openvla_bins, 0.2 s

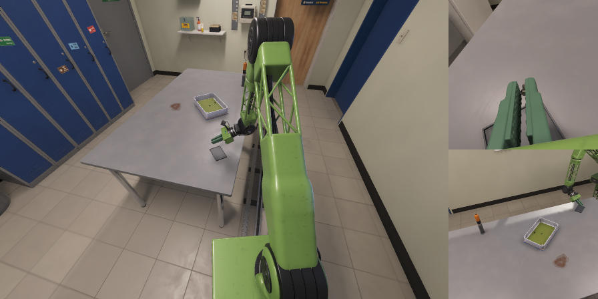R -82 -46 968, -89 40 23, -13 -71 69, 8. Base. Head -4 46. Camera 745, 0 -70 -72

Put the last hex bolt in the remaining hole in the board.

128 124 123 128 128 128 0 128 128 128 128 128
